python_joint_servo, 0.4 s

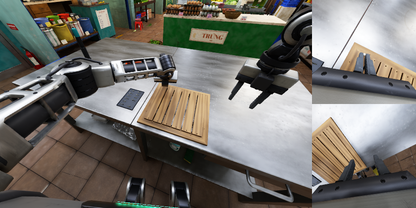R joints 84 62 -70 115 -86 105 -93, 391 -269 930, 0 0 -100, -57 -82 0, 54. L joints 79 7 -91 67 -131 67 -112, 618 -9 817, 58 -3 -82, -3 -100 1, 6. Torso joints 322. Base. Head 4 48. Camera 118 6 1193, 66 5 -75, 8 -100 0
right.servo_j([1.463, 1.087, -1.222, 2.001, -1.508, 1.827, -1.620])
right.gripper.move(0.054)
left.servo_j([1.385, 0.118, -1.584, 1.176, -2.293, 1.176, -1.956])
left.gripper.move(0.006)
torso.move(0.322)
base.move(0.000, 0.000, 0.000)
head.move(0.077, 0.844)

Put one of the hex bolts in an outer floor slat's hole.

left.servo_j([1.379, 0.116, -1.587, 1.171, -2.296, 1.170, -1.951])
left.gripper.move(0.003)
head.move(0.074, 0.844)
